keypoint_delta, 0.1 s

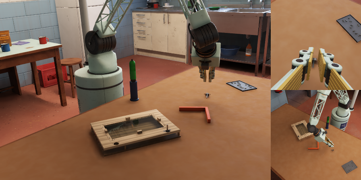R 341 455 1358, 21 74 63, 95 0 -32, 13. Base. Camera 574, -2 35 94, 100 5 0

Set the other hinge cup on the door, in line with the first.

R495542486510468528510468528 B500500500
